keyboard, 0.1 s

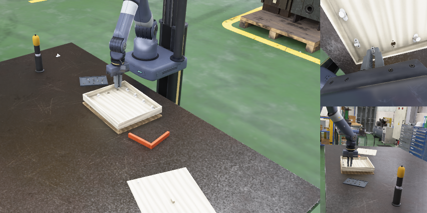R -163 1004 1771, 0 100 1, -77 1 -63, 9. Base. Camera 1062, 3 54 84, 100 -5 0

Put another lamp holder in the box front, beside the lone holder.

> f1 x2
